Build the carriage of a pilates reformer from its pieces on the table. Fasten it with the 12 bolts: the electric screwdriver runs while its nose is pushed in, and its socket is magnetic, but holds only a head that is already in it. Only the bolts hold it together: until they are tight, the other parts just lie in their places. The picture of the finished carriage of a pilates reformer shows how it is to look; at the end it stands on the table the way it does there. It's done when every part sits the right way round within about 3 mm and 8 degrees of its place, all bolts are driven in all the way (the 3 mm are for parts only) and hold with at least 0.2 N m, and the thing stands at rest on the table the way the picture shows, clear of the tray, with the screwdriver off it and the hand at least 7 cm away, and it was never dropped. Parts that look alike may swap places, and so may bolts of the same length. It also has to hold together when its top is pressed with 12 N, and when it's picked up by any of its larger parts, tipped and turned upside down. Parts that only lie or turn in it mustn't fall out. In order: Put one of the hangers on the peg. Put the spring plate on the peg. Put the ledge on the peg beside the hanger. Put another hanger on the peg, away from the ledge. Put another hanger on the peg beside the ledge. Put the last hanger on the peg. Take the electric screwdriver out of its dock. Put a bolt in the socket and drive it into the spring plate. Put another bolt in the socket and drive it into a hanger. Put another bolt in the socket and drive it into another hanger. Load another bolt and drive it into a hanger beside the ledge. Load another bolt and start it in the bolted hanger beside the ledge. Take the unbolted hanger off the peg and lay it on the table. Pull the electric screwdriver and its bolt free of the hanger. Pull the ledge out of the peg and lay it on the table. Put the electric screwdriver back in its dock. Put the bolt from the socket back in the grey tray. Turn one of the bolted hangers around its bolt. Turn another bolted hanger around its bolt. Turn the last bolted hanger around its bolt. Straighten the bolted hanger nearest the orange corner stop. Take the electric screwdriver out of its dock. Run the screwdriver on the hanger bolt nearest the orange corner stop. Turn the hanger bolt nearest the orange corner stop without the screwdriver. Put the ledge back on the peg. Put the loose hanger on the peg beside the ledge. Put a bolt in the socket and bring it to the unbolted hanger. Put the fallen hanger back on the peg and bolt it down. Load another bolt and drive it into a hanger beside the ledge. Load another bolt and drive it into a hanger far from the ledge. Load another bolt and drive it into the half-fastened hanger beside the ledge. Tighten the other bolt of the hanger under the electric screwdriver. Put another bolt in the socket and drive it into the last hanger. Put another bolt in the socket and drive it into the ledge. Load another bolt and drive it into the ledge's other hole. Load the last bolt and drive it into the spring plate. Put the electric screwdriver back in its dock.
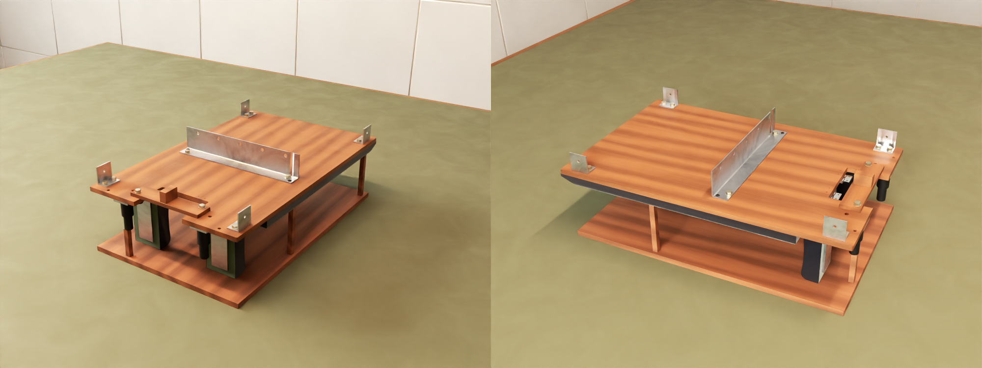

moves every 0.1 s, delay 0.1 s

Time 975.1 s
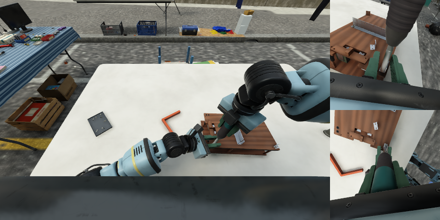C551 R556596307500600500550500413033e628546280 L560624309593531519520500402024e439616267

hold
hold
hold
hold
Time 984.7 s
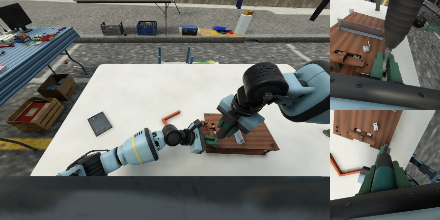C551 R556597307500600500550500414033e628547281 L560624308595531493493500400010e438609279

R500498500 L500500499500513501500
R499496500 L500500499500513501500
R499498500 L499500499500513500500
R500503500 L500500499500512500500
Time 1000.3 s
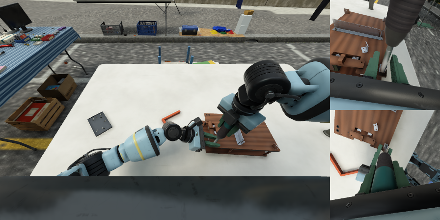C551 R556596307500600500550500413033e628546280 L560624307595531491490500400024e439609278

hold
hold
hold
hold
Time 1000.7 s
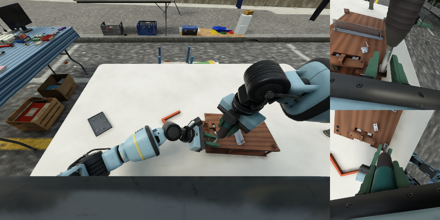C551 R556596307500600500550500413033e628546280 L560624307595531491490500400024e439609278

hold
hold
hold
hold
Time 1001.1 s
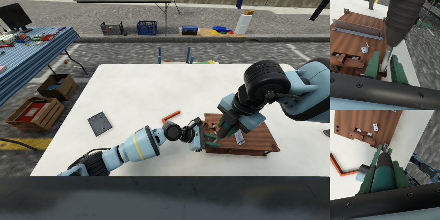C551 R556596307500600500550500413033e628545280 L560624307595531491490500400024e439609278

hold
hold
hold
hold
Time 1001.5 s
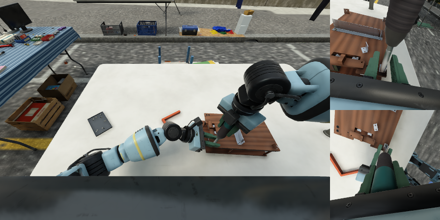C551 R556596307500600500550500413033e628546280 L560624307595531491490500400024e439609278

hold
hold
hold
hold
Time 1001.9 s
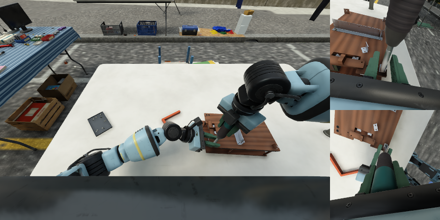C551 R556596307500600500550500413033e628546280 L560623307595531491490500400024e439609278

hold
hold
hold
hold
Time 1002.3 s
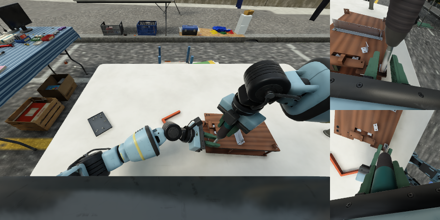C551 R556596307500600500550500413033e628546280 L560624307595531491490500400024e439609278

hold
hold
hold
hold
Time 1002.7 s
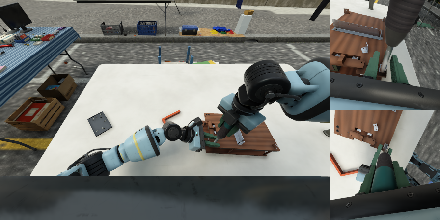C551 R556596307500600500550500413033e628546280 L560624307595531491490500400024e439609278

hold
hold
hold
hold
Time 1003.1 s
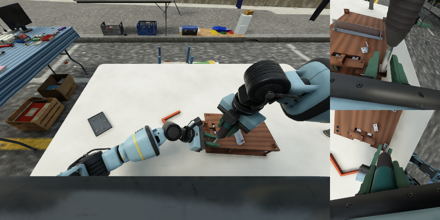C551 R556596307500600500550500413033e628546280 L560624307595531491490500400024e439609278

hold
hold
hold
hold
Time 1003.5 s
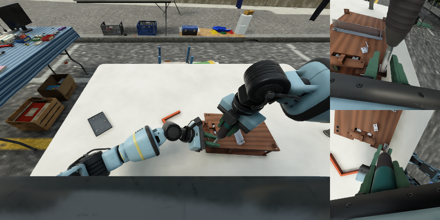C551 R556596307500600500550500413033e628546280 L560624307595531491490500400024e439609278

hold
hold
hold
hold
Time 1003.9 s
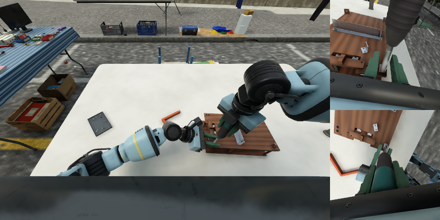C551 R556596307500600500550500413033e628545280 L560623307595531491490500400024e439609278

hold
hold
hold
hold
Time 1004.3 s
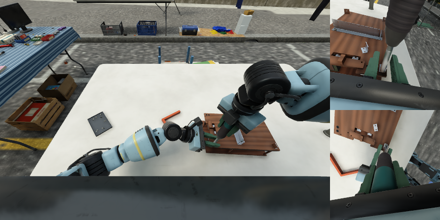C551 R556596307500600500550500413033e628546280 L560624307595531491490500400024e439609278

hold
hold
hold
hold
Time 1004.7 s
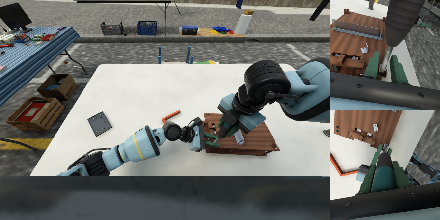C551 R556596307500600500550500413033e628546280 L560624307595531491490500400024e439609278

hold
hold
hold
hold
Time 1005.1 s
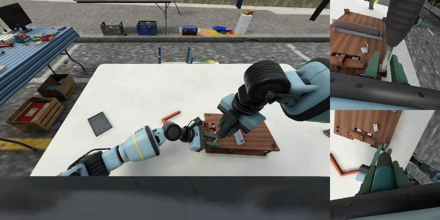C551 R556596307500600500550500413033e628546280 L560624307595531491490500400024e439609278

hold
hold
hold
hold
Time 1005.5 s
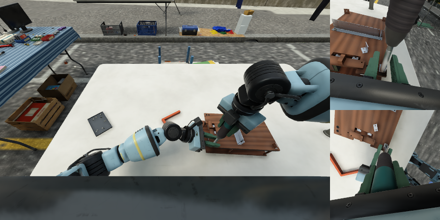C551 R556596307500600500550500413033e628546280 L560624308595531491490500400024e439609278

hold
hold
hold
hold
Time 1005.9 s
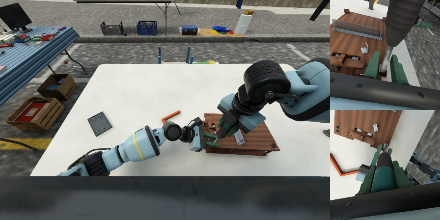C551 R556596307500600500550500413033e628546280 L560624307595531491490500400024e439609278

hold
hold
hold
hold
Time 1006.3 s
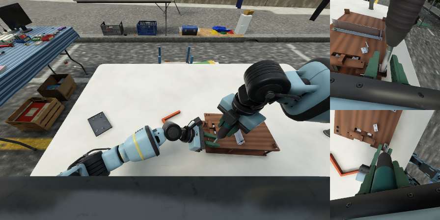C551 R556596307500600500550500413033e628545280 L560624307595531491490500400024e439609278

hold
hold
hold
hold
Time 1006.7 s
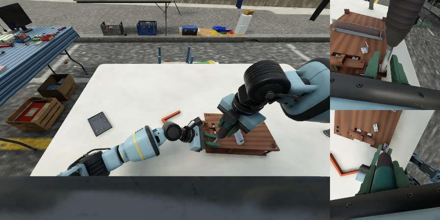C551 R556596307500600500550500413033e628546280 L560624307595531491490500400024e439609278

hold
hold
hold
hold
